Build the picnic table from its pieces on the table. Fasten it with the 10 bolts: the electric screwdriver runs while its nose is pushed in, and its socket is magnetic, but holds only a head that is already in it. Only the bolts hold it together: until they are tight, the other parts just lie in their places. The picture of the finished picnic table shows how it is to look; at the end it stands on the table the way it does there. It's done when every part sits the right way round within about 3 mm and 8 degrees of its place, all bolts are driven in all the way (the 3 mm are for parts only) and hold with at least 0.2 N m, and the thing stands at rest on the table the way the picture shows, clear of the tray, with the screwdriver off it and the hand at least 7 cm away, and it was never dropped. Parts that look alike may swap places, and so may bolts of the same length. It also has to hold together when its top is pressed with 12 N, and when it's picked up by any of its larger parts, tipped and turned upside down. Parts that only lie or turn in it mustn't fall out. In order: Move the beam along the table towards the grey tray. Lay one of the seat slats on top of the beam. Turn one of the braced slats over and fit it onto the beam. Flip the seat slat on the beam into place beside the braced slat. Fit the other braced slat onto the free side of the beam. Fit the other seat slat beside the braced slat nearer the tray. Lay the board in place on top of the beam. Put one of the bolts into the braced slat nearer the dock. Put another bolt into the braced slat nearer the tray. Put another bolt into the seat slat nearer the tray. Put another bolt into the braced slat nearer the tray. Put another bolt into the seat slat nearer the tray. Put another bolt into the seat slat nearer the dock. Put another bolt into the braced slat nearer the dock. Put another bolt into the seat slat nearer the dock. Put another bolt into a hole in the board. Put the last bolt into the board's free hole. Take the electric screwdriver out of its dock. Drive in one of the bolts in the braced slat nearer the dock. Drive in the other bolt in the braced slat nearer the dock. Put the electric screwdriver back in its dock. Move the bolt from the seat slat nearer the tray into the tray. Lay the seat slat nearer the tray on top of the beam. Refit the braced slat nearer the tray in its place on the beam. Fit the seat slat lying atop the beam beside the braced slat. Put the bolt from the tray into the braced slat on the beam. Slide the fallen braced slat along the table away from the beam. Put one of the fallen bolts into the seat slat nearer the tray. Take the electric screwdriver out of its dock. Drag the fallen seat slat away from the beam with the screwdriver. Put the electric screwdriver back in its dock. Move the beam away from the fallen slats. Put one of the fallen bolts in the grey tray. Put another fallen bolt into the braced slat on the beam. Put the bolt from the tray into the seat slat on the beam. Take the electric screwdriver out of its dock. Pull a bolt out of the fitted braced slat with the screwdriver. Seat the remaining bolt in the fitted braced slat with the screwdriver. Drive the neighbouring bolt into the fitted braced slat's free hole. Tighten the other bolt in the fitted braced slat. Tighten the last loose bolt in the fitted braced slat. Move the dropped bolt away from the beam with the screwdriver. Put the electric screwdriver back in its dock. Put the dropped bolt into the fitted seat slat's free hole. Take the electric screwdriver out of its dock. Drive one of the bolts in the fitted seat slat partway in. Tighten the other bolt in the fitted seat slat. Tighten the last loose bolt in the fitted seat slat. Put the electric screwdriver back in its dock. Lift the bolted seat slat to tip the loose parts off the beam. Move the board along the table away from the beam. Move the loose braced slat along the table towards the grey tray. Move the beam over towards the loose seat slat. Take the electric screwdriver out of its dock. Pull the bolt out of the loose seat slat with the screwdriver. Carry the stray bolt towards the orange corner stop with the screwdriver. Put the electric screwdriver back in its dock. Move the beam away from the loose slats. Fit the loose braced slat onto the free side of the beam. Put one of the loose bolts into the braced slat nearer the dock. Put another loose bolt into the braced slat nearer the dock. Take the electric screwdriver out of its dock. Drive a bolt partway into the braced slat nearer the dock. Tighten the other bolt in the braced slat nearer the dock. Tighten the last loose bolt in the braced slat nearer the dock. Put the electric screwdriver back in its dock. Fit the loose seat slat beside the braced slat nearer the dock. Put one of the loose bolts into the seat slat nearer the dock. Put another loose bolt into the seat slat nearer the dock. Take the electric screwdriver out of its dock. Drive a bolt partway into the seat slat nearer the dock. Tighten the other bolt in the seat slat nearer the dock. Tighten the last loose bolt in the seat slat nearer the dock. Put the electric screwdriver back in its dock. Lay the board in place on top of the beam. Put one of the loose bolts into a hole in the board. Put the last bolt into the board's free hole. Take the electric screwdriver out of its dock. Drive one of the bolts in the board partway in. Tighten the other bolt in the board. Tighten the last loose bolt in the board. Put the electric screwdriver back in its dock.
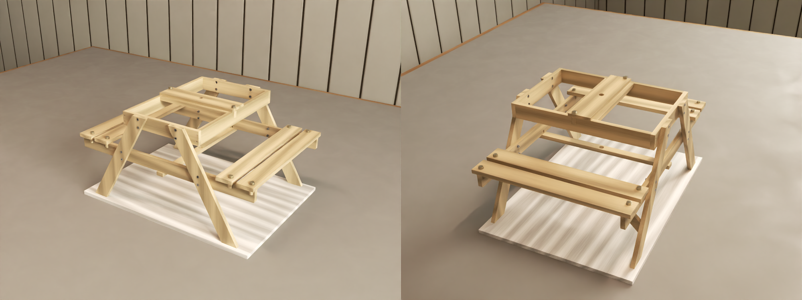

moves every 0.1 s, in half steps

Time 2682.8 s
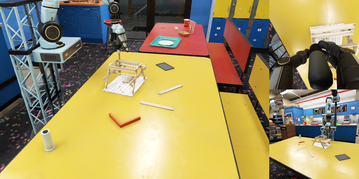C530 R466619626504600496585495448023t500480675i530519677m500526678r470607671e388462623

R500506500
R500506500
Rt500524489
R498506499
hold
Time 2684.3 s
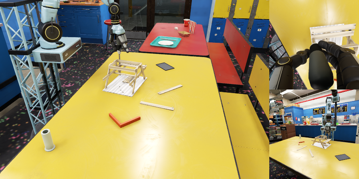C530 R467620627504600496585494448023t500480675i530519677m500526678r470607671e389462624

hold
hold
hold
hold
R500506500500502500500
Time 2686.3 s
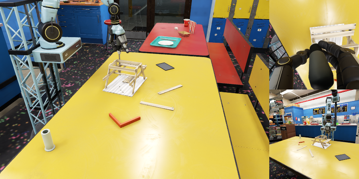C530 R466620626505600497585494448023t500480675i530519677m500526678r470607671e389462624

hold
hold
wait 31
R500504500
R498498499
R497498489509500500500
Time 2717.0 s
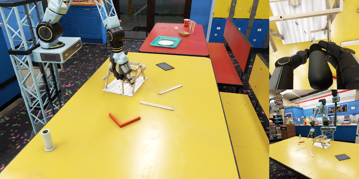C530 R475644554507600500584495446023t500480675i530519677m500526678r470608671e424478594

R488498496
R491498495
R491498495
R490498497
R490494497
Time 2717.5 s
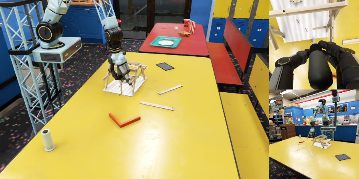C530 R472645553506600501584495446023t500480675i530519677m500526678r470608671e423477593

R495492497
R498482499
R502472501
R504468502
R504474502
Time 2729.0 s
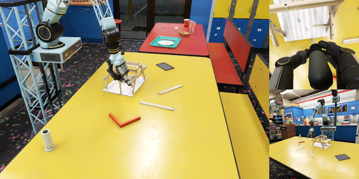C530 R471644551508599506584496446023t500480675i530519677m500526678r470608671e421477588

hold
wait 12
R500500500
hold
R497502501
R497500501499500497500
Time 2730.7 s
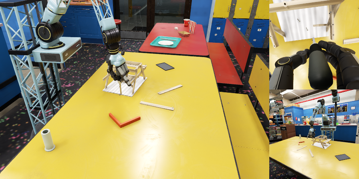C530 R471644551508599506584496446023t500480675i530519677m500526678r470608671e421477588

R500500500
hold
R500500500
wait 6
Ri500480492
hold
hold
Rm500481493
hold
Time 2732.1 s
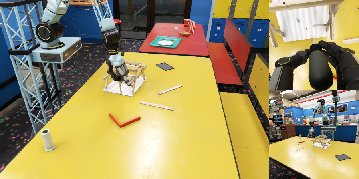C530 R471645551509599506584495446023t500480675i530519677m500526678r470608671e421477587

hold
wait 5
R496498498500502500500
R493498496
R489498494500500500500
R488498496
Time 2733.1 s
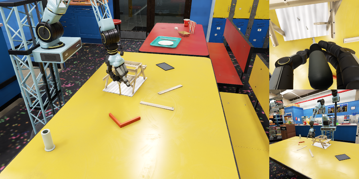C530 R469645550509599505584495445023t500480675i530519677m500526678r470608671e421477587

R488498496
R489498494
R490498493
R490496493
R489496494
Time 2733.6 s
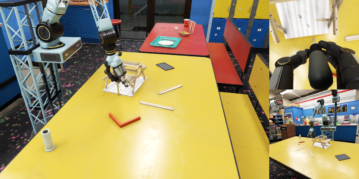C530 R466645548509599505584495445023t500480675i530519677m500526678r470608671e419476586

R489498494
R492498494
R492498494
R489498494
R488498496
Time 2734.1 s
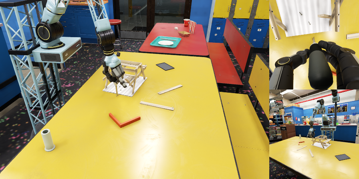C530 R464645546509599505584495445023t500480675i530519677m500526678r470608671e418476584

R489496494
R489496494
R490498493
R489498494
R489498494
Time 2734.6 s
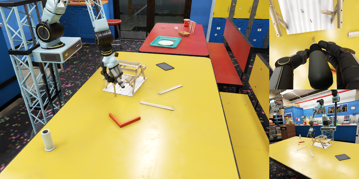C530 R461645545509599506584495445023t500480675i530519677m500526678r470608671e417475583

R489496494
R492496494
R494496494
R493492496
R496480498
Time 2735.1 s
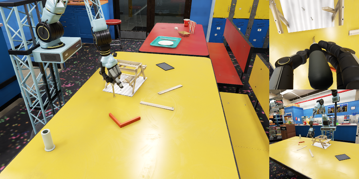C530 R459644544509599505584495445023t500480675i530519677m500526678r470608671e415475582

R502470501
R504470502
R502476501
R500486500
hold
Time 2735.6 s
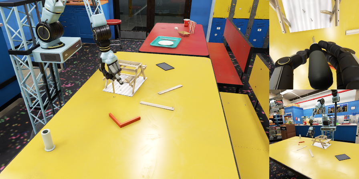C530 R460638544509599505584495445023t500480675i530519677m500526678r470608671e412472586

hold
hold
Ri500479491
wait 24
R498498495
R497500489497500501500
R494502481495500502500
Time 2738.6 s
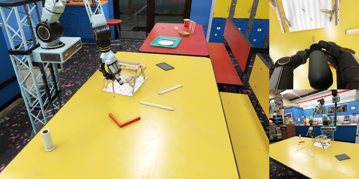C530 R459639543509600505584495445023t500480675i530519677m500526678r470608671e412472586

R492504477495500502500
R492504480495500502500
R492502485496500503500
R497500494
hold
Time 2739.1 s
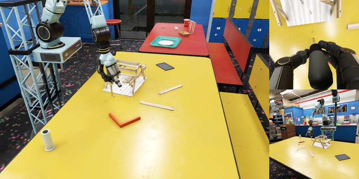C530 R458640538507600501584495445023t500480675i530519677m500526678r470608671e414473585

hold
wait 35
R501498503
R504498509501500498500
R508500518504498497500
R512504524506498497500
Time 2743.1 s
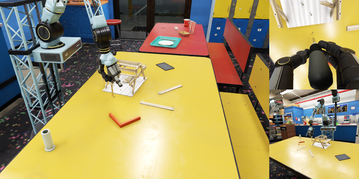C530 R459640540508600502584495446023t500480675i530519677m500526678r470608671e414473585

R513508523506500497500
R510510519
R505510512503500499500
R502508505503500499500
R500506500
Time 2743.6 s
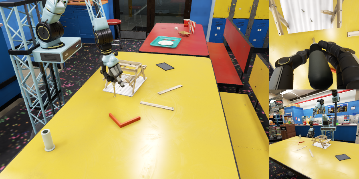C530 R461643545509599506584496446023t500480675i530519677m500526678r470608671e415474583

hold
hold
hold
hold
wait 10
R498500499
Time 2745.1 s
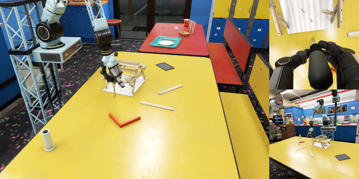C530 R461644545509599506584496446023t500480675i530519677m500526678r470608671e416475583

hold
R500500500
R500500500
R500500500
R500500500
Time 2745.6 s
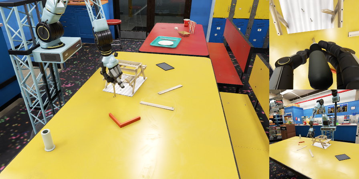C530 R461645545509599506584496446023t500480675i530519677m500526678r470608671e416475582

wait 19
R498498499
R496498498
R494498494500502500500
R492498494
R489498494
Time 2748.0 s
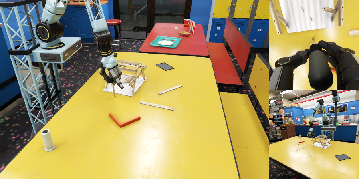C530 R460645544509599506583496445023t500480675i530519677m500526678r470608671e416475582

R489498494
R489496494
R489498494
R489498494
R490498493
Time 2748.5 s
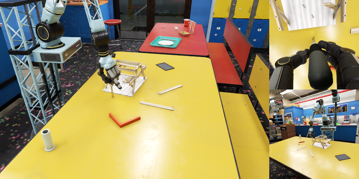C530 R457645542509599506584496445023t500480675i530519677m500526678r470608671e415475580

R490498493
R489498494
R488498496
R491498495
R492498494
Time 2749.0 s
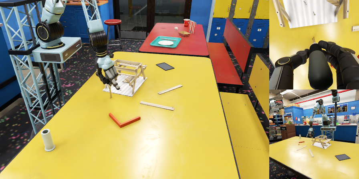C530 R454645540509599506584495445023t500480675i530519677m500526678r470608671e413474579

R490498493
R489496494
R489496494
R491498495
R491498495
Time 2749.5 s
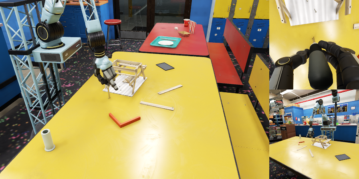C530 R452645539509599506584496445023t500480675i530519677m500526678r470608671e412474578

R492498494m500481494
R490498493
R490498493
R490496493
R489496494e499500502
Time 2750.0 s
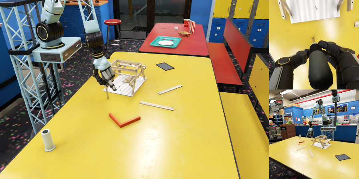C530 R449645537509599506584496445023t500480675i530519677m500526678r470608671e411474576

R489498494
R492498494
R490498493
R492496494
R494494494
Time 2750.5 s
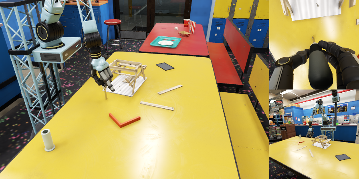C530 R447645535509599506584496445023t500480675i530519677m500526678r470608671e410474576

R497484496
R500472500
R503468504
R503472504
R503482499
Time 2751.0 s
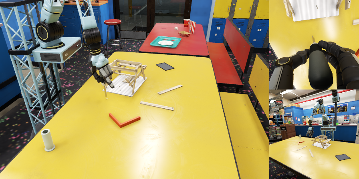C530 R447639535509599506584495445023t500480675i530519677m500526678r470608671e407471580

hold
hold
hold
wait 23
R499498497
R498498492
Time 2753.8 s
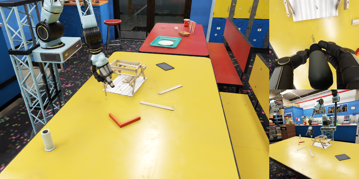C530 R447638535509599506584496445023t500480675i530519677m500526678r470608671e407471580

R494500486497500501500
R492500480495498502500
R493498478495498502500
R494498481495500502500
R496498486
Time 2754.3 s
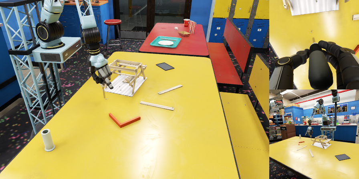C530 R446639530508600502584495446023t500480675i530519677m500526678r470608671e408471579

hold
hold
hold
hold
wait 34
R500494500
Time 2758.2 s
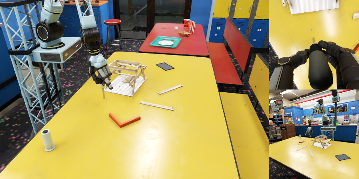C530 R446639529507600501584495446023t500480675i530519677m500526678r470608671e408471579

R498486499
R498472499
R497452496
R493440492500502500500
R484440475499506502500
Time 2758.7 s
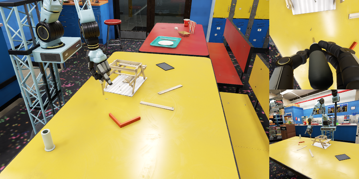C530 R445630528508600501584494446023t500480675i530519677m500526678r470608671e401467584

R473450456499512502500
R462464435499516502500
R455476419499518502500m500481493
R451484410499520502500
R450486407499522502500
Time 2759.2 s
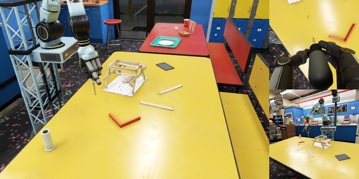C530 R435621510506600499575495434023t500480675i530519677m500526678r470608671e397466581

R450486412499522502500
R451486413497520501500e513514468
R450486415497520501500
R449488414497520501500
R448490411499522502500
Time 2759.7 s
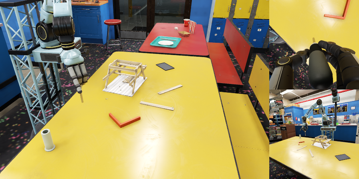C530 R421618486505600497560495420023t500480675i530519677m500526678r470608671e400470571

R451490410499522502500
R454488412497520501500
R451486413497520501500
R448484411497522501500
R447486408497522501500
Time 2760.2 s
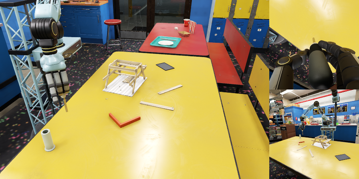C530 R408615462503600496543495410023t500480675i530519677m500526678r470608671e402477557

R448486411497520501500
R450486415497520501500e509534448
R455488419497518501500
R461494429497516501500
R467504446497514501500
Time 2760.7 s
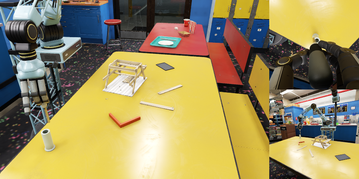C530 R395612439501600495526495404023t500480675i530519677m500526678r470608671e404486543

R478510465497510501500
R491510484
R498506495
hold
hold
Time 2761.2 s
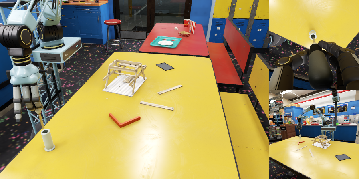C530 R392615434500600494522494403023t500480675i530519677m500526678r470608671e404489538

hold
hold
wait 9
R500500500
R500502500
R501508503
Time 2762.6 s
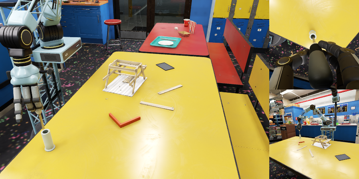C530 R392616434500600493522494403023t500480675i530519677m500526678r470608671e404490538

R501518503501500498500
R499528502
R499542502
R500552504
R500564504
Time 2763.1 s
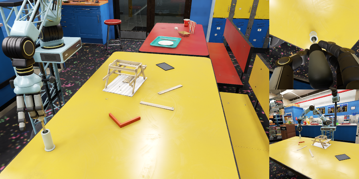C530 R392625435501600494522494403023t500480675i530519677m500526678r470608671e405493534

R499566502
R499560497
R499548497
R499538497
R500526500
